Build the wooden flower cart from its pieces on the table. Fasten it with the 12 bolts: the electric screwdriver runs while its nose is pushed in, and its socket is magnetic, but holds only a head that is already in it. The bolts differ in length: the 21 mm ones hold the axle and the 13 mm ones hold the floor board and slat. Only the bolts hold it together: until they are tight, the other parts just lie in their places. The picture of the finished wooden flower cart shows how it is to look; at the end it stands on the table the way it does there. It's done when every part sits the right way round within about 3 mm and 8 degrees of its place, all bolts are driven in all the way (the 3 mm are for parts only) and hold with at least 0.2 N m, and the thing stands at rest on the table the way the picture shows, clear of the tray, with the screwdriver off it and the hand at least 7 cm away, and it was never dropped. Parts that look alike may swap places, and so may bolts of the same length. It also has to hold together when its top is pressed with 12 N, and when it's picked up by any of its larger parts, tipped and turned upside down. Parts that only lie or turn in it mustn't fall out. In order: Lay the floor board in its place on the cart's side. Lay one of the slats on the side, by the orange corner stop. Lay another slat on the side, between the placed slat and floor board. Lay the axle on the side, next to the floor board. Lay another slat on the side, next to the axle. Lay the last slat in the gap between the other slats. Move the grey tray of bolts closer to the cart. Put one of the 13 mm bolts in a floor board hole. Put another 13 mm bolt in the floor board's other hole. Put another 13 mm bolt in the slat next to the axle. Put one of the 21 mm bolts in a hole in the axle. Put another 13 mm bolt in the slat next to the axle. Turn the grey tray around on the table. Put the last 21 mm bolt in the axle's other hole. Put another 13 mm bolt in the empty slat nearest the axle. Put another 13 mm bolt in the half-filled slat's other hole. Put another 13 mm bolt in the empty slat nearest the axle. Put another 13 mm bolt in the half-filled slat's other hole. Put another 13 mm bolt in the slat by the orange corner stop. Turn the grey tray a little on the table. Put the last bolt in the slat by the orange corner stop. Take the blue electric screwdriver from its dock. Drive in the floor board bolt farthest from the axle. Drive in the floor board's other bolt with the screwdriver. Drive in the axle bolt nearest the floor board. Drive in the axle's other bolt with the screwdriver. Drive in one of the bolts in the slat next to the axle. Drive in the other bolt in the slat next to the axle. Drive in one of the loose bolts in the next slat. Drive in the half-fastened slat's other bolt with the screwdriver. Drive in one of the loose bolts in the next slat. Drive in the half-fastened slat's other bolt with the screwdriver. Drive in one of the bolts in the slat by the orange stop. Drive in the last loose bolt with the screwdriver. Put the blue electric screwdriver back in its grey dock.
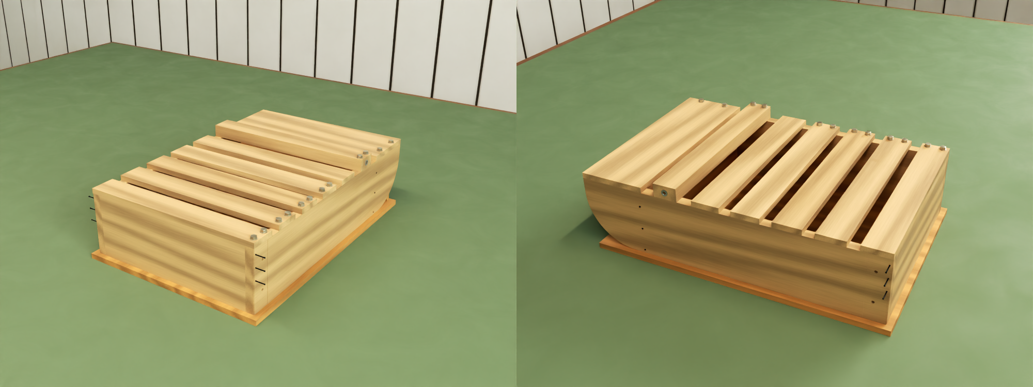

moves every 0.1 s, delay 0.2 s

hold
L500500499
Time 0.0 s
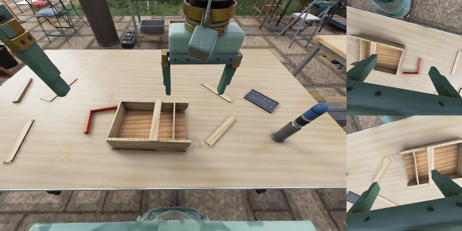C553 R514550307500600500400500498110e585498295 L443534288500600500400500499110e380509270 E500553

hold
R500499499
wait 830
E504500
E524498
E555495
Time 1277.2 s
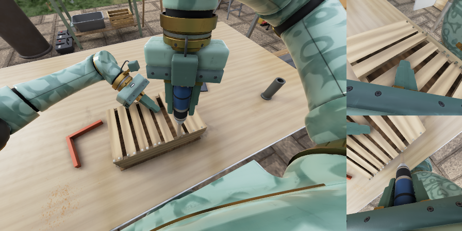C557 R505554289498598479600500491032e566524331 L487591316574557465457500410000e412549272 E476557

hold
hold
hold
hold
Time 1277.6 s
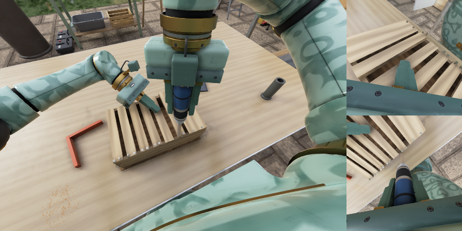C557 R505554289498598479600500491032e566524331 L487591316574557465457500410000e412549272 E476557

hold
hold
hold
hold
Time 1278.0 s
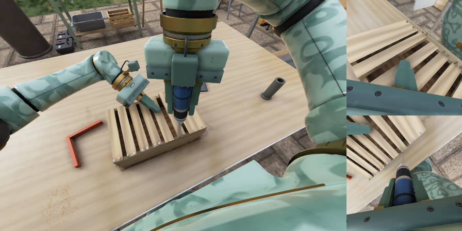C557 R505554289498598479600500491032e566524331 L487591316574557465457500410000e412549272 E476557

hold
hold
hold
hold
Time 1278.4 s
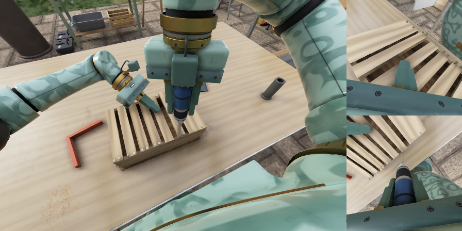C557 R505554289498598479600500491032e566524331 L487591316574557465457500410000e412549272 E476557

hold
hold
hold
hold
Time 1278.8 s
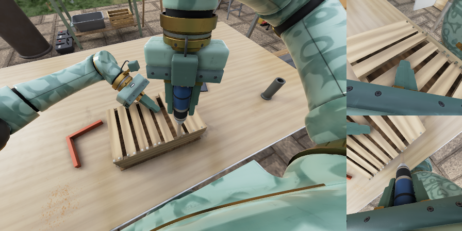C557 R505554289498598479600500491032e566524331 L487591316574557465457500410000e412549272 E476557

R500500501
R501501502
R501501503
R502502504
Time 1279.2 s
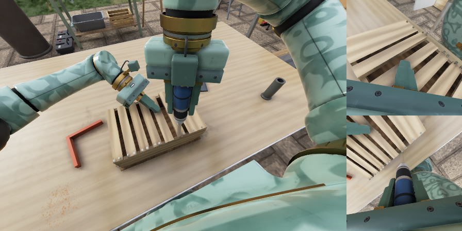C557 R505554289498598479600500491032e567524331 L487591316574557465457500410000e412549272 E476557

R502502504
R501502502
R500502501
R500502501
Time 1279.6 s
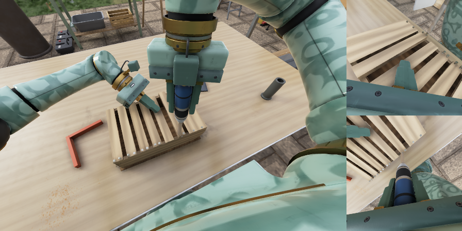C557 R505556291498598479600500491032e568525331 L487591316574557465457500410000e412549272 E476557

R500502501
hold
R500502500
hold
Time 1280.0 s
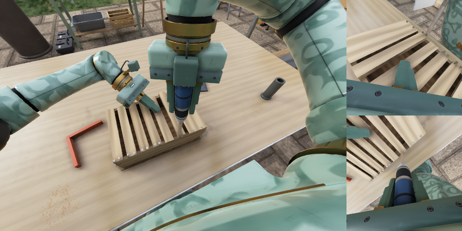C557 R505556291499598479600500491032e568526331 L487591316574557465457500410000e412549272 E476557

hold
R500501500
hold
hold
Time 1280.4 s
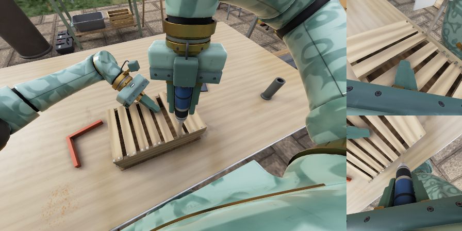C557 R505556291499598479600500491032e568526331 L487591316574557465457500410000e412549272 E476557

hold
hold
hold
hold
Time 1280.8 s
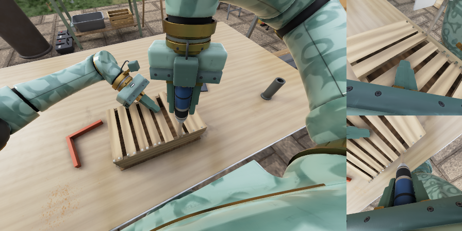C557 R505556291498598479600500491032e568525331 L487591316574557465457500410000e412549272 E476557

hold
hold
hold
hold
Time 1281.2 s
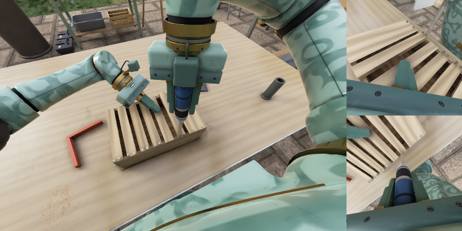C557 R505556291498598479600500491032e568525331 L487591316574557465457500410000e412549272 E476557

hold
hold
hold
hold
